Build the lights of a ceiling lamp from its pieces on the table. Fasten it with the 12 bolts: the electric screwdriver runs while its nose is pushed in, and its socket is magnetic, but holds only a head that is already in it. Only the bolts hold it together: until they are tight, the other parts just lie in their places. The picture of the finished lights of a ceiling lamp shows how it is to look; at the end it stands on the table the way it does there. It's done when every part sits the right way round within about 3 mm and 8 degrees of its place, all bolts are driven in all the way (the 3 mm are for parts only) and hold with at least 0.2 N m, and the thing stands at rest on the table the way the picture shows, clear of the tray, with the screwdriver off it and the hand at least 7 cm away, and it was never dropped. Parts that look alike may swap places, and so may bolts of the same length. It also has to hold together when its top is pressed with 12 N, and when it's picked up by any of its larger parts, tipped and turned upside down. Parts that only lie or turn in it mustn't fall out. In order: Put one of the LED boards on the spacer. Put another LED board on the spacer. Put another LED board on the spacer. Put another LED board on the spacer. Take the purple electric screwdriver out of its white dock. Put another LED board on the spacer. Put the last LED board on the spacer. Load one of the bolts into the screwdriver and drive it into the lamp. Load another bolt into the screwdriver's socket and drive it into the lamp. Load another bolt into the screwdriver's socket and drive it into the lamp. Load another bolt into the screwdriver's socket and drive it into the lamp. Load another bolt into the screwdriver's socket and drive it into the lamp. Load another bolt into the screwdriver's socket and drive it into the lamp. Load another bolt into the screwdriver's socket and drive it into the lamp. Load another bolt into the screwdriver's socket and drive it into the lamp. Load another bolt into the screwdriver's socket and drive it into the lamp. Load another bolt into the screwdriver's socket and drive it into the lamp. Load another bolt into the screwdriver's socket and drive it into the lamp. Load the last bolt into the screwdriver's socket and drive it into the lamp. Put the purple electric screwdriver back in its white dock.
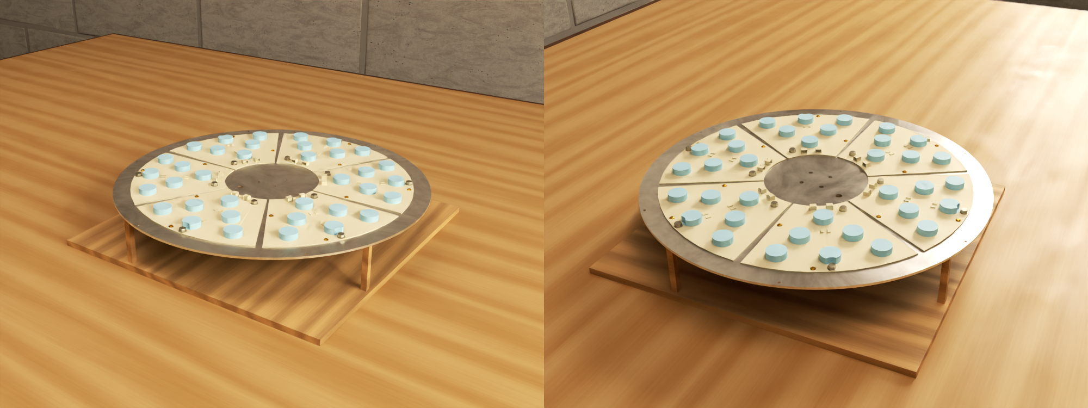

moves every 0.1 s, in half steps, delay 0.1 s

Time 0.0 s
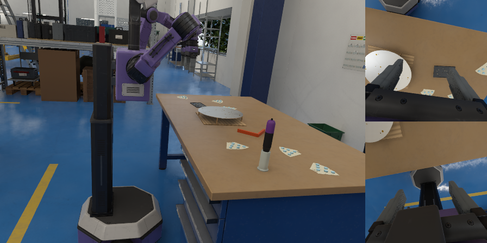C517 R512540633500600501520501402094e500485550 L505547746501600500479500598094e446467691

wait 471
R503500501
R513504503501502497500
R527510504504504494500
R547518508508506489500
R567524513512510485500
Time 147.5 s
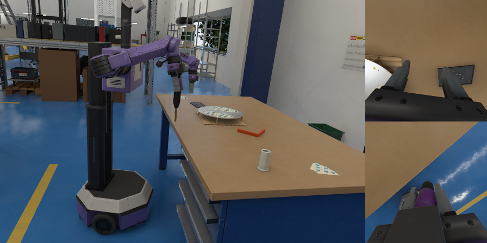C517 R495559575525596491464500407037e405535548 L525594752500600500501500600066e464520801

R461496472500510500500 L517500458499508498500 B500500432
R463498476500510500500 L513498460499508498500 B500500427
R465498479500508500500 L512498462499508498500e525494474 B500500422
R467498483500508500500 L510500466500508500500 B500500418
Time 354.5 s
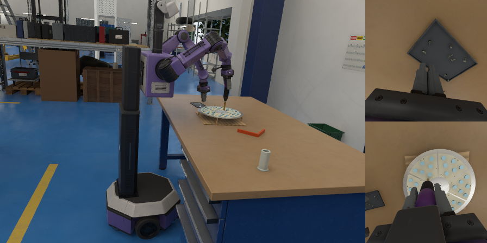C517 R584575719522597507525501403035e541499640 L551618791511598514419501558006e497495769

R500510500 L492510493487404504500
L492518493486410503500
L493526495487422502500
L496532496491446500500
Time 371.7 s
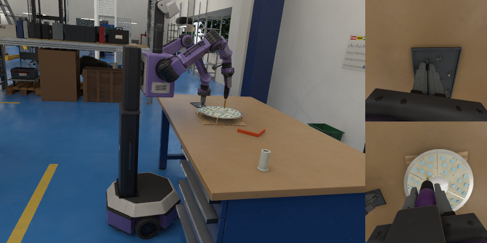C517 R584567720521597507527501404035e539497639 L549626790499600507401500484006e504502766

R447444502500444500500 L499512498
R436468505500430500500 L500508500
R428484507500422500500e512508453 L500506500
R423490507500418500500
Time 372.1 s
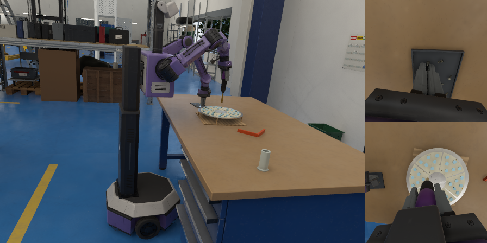C517 R576560720519597513551501414035e539495635 L549627789499600507402500480006e505503766

R420494505500416500500
R420494505500414500500
R420496505500414500500e520526468
R421496504500416500500
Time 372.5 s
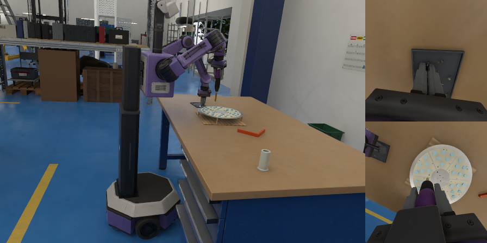C517 R562560721511597520586501449035e542498627 L549627789499600507402501480006e505503766

R428496503501422502500
R436496503501432502500
R453496501501448502500
R468496503500464500500
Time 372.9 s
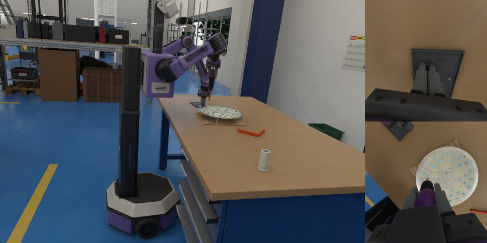C517 R552559721502597523599502484035e544501625 L549627789499600507402501480006e505503766

hold
R492498502500490500500
hold
hold
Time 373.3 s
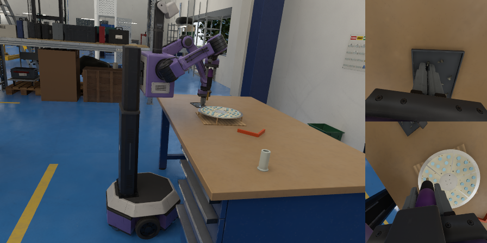C517 R550559721500597523600502493035e545502625 L549627789499600507402500480006e505503766

hold
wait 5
L500504500500500500494
hold
L500504500
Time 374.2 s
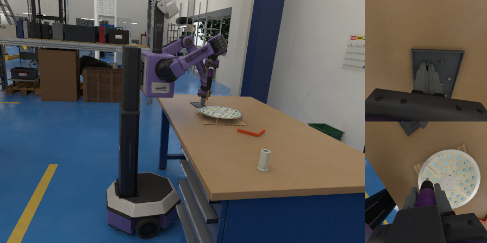C517 R550559721500597523600502493035e545502625 L549627789499600507402500480002e505503766

R500498500
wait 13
L500500500
L500492500
L499476498
L499446494495502498500
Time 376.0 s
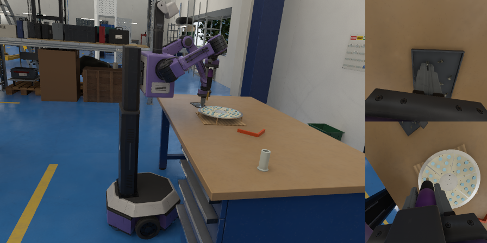C517 R550559722500597523600502493035e545502625 L549627789499600507402500480002e505503766

L494424479486504498500
L479428441462514495500
R497496499 L463446400438524493500
L451468370418532492500
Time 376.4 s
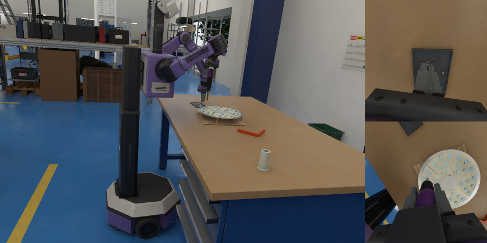C517 R550559721500597523600502493035e545502625 L548617785501600498401500483002e499497767

L447478354405536494500
L445484351401538498500
L446484348398538502500
L443482352398536506500
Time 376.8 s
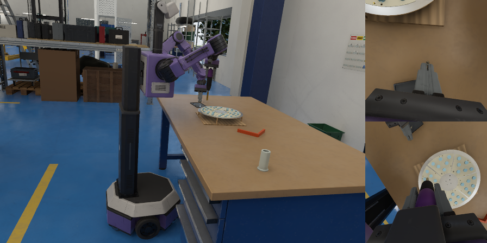C517 R550559722500597523600502493035e545502625 L539613761497586448400499504002e485503792

L442480357401536512500
L443478368404534514500
L448478383414530516500
L459482409431524514500
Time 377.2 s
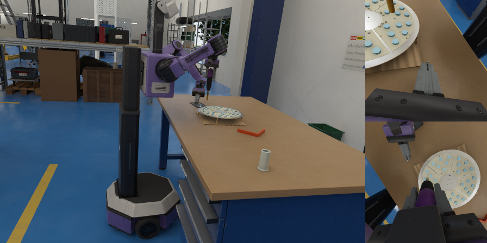C517 R550559722500597523600502493035e545502625 L532611742482556419402499521002e485516800

L469488435450516512500
L481494462470510508500
hold
hold
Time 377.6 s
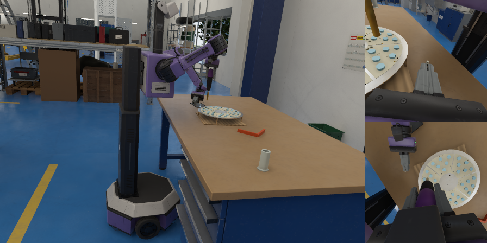C517 R550559722500597523600502493035e545502625 L527608732471531409405500530002e490529801

hold
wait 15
R493498504
R482498509
R462498522e496494524
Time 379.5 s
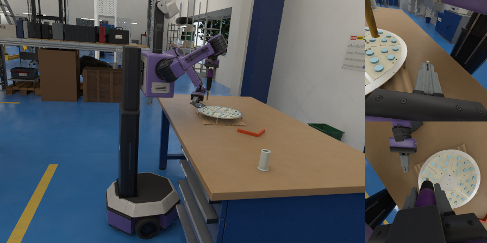C517 R550559722500597523600502493035e545502625 L527608732471530409405500530002e490529801

R437498539
R413500555499500498500
R395504564
R396512561e477480570
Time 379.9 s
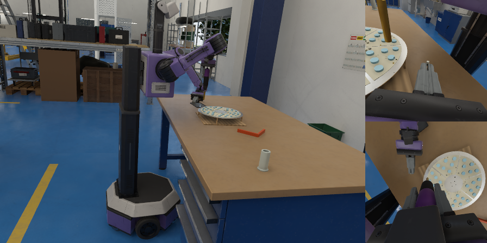C517 R541559727500597523600501493035e542499632 L527608732471530409405500530002e490529801

R411520549 Le496504504
R439522531
R467518514
R485512505
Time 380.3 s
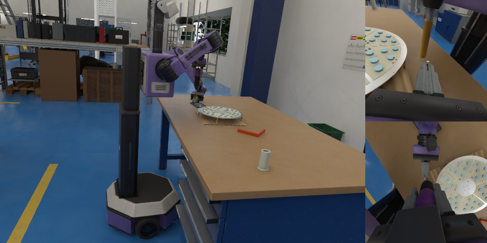C517 R528562735501597522600501493035e540498640 L527608732471530409405500530002e490530801

R493506499 L500498500
R496504497
hold
hold
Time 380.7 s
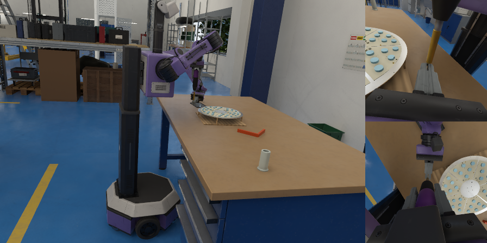C517 R526564735501597523600501493035e540498640 L527608732471530409405500530002e490530801

hold
hold
hold
L499498498
hold
hold
R500498500
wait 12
R499496498
R501494497
R501496497
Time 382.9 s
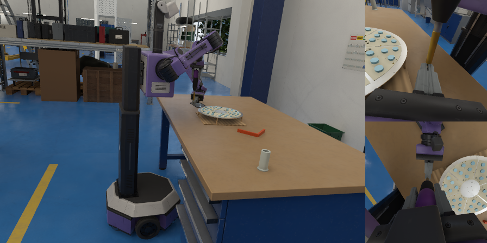C517 R527564735501597523600501493035e540498640 L527608732471530409405500530002e490530801

hold
R501498497
R501500497
R500500500500512500500
R501500502498528501500
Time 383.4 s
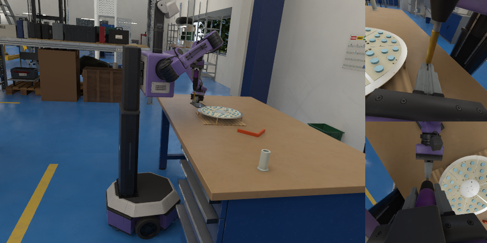C517 R527564735501597523600501493035e540498640 L527608732471530409405500530002e490530801

R500498500498544501500
R499498498500552500500
R500498496501556502500e469468505
R503498492501556502500
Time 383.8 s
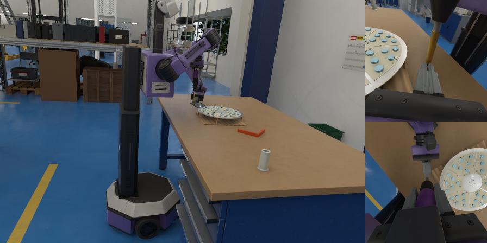C517 R527564735504598522597501476035e537494641 L527608732471530409405500530002e490530801

R507498492501556502500
R508498494500556500500
R506498499500556500500
R503498501498556501500e462474522
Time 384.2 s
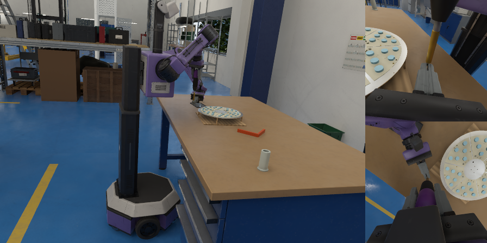C517 R528564734509598520586503449035e532490642 L527608732471530409405500530002e490530801

R501498502500556500500
R498498501500556500500
R498498496500556500500
R500496496500556500500
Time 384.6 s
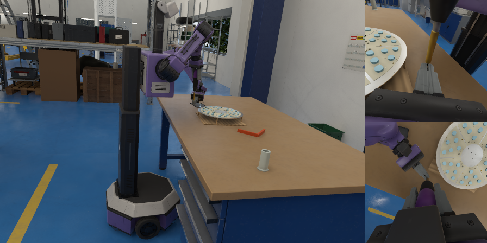C517 R529564734514598516567502426035e526485645 L527608732471530409405500530002e490530801

R501498493500556500500e462482517
R502498495501556502500
R502498495501556502500
R502498495501554502500
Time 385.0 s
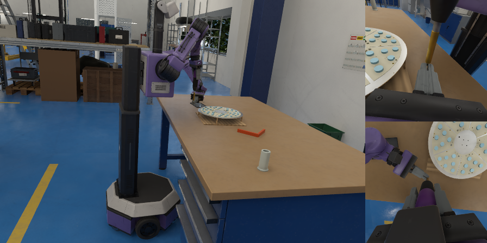C517 R529564733518598510540502408035e518482649 L527608732471530409405500530002e490530801

R501498497500536500500 L500500500
R499498498500514500500
R500498500500498500500
hold
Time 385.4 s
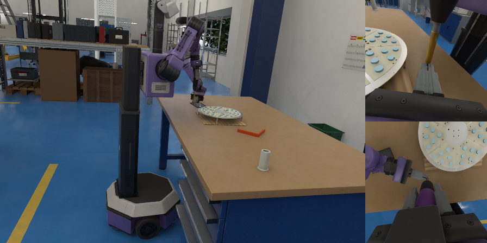C517 R529564733520598507522502403035e515481650 L527608732471530409405500530002e490530801

hold
hold
hold
hold
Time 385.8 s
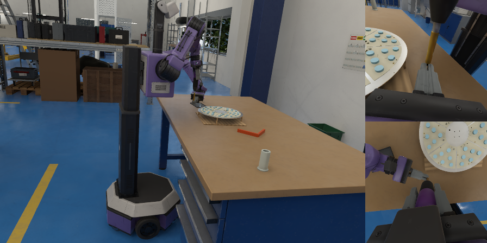C517 R530564733519598507525502403035e515481650 L527608732471530409405500530002e490530801

R500498500
hold
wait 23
R497496499502496499500
R497498499502482499500
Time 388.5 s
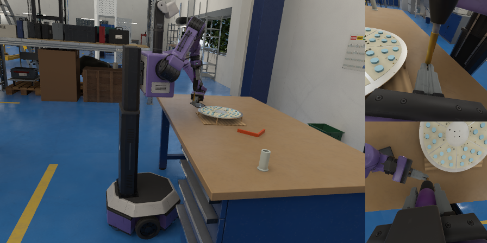C517 R530565733519598507525502403035e515481650 L527608732471530409405500530002e490530802

R495500498502466499500e527508482
R497500499502452499500
R500500500500446500500
R502498504500444500500
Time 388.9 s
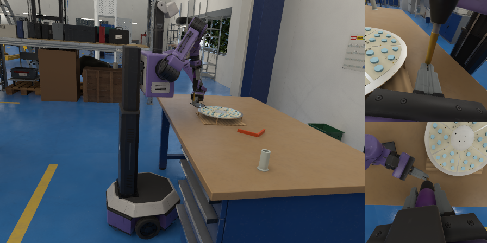C517 R529565733518598512544503410035e520482647 L527608732471530409405500530002e490530801

R501498506500444500500
R497498508500444500500e544526485
R495498507502444499500
R493498504502444499500
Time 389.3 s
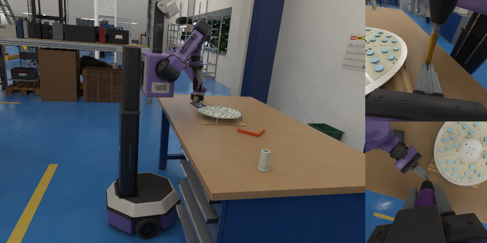C517 R529565734514598516568502427035e526486645 L527608732471530409405500530002e490530801

R491498500502444499500
R493498499503444501500
R495498498501444502500e546534479
R497498499501444502500
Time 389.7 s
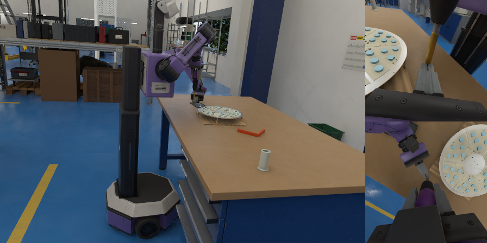C517 R528565734511598520584502446035e530488643 L527608732471530409405500531001e490530801

R498498501501444502500
R498498501501444502500
R496498502501444502500
R496498502501444502500e537540493
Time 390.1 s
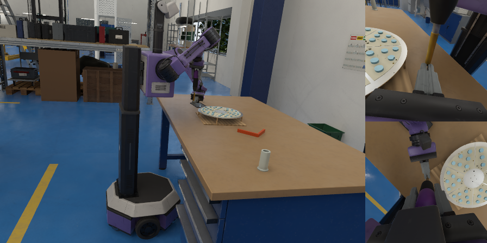C517 R527565734503597522597502477035e537495640 L527608732471530409405500530002e490530801

R496498500501450502500
R497498499501470502500
R499500498501492502500
R500500500501504502500
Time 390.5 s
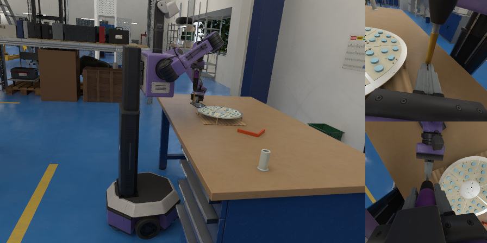C517 R527565734499597522600502496035e541499640 L527608732471530409405500530002e490530801

hold
R498500501500504500500
hold
hold
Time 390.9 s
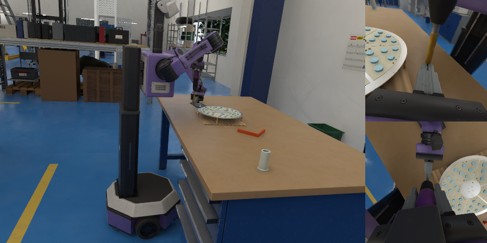C517 R527565734499597522600502494035e541498640 L527608732471531409405500530002e490530801

hold
hold
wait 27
L499498498500500500515
L499498498500500500509
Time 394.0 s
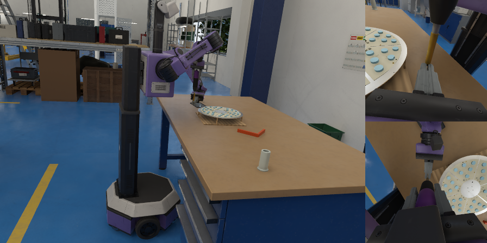C517 R527565734500597522600502493035e540498640 L527608732471531409405500530004e490530801

hold
R499496498
L500500504
L504502516
R502492499 L509504536505502497500
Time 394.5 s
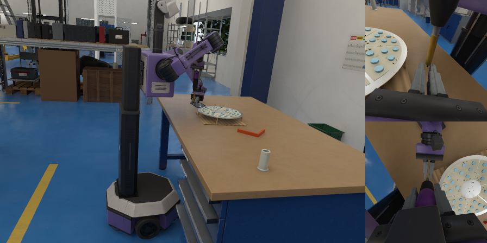C517 R527565734499597523600502493035e540498640 L527608732471531409405500530011e490530801

R504482498 L517510561517504494503
R516478492 L525516581534510487500
R541484479e511510472 L532520596556516478494
R571494464 L539522604574520469500
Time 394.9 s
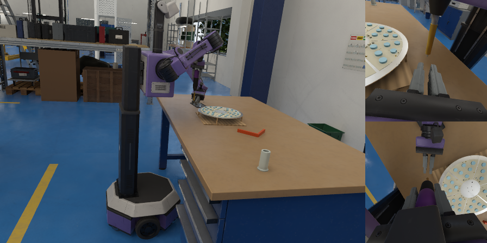C517 R528563734499597523600502494035e541498638 L529610741470540413406500533014e490526801

R600502450 L542520611585524464500
R621504442499500498500 L545520616588524458500
R630504439e529534441 L548518622589526455500
R635506439 L547518624589526451500
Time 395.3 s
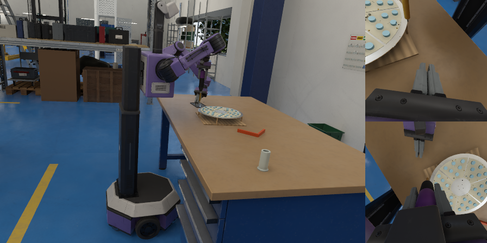C517 R540563729499597523600502494035e544501632 L534613754471571436409501542006e490516796

R636508441 L549518625588526449500
R636514441e524540459 L551520620583526447500
R633514440499500498500 L550528609575524449500
R633512440 L542532588559520457500
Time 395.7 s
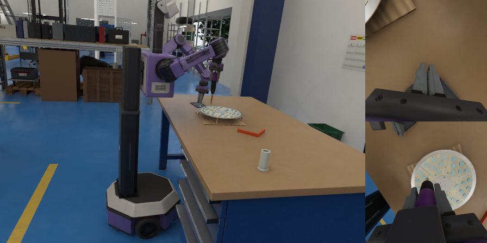C517 R560565720500598522600502494035e548507624 L541617773487597478416501554006e491503787

R630510439e517536476 L527536558539514471500e529490452
R615514444497502499500 L513532531
R588524456 L504522513
R555530470
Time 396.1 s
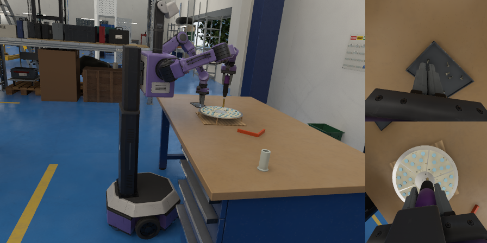C517 R582567710500598522600501494035e551513620 L547623785504600504421501561006e495500778

R529528486499500498500
R511520495
R504512498
hold
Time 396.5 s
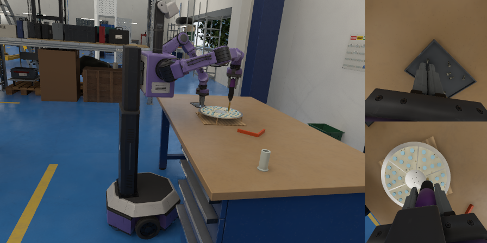C517 R587572708501598521600501493035e551515620 L547624785504600505421500561006e496500778

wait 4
L500500500
hold
hold
hold
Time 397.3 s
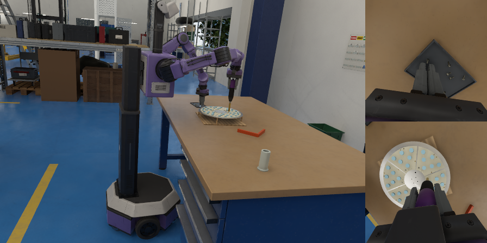C517 R587572708501598521600500493035e552516620 L547624785504600505421500561006e496500778

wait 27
R501500502 L498504501
L497508499
R502500504 L497512499
R502500504 L500514500
R502500504 L500514500
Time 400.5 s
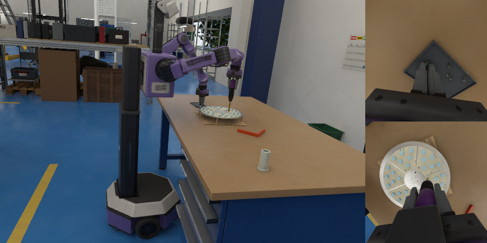C517 R587572708501598521600501493035e552516620 L546625785504600505421500561006e496500778

L500512500
R500498500
R497498499
R497500499502500499500
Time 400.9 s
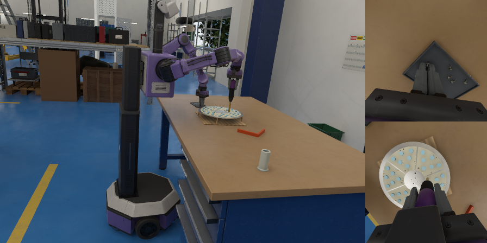C517 R588573708501598521600501493035e552516621 L546627785504600505421500561006e497501778

R499500498
hold
R499498498
hold
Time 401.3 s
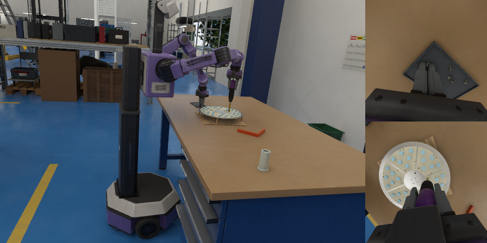C517 R588573708501598521600501493035e552516620 L546627785504600505421500561006e497502778

hold
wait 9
L500500500502500499494
hold
R499498498
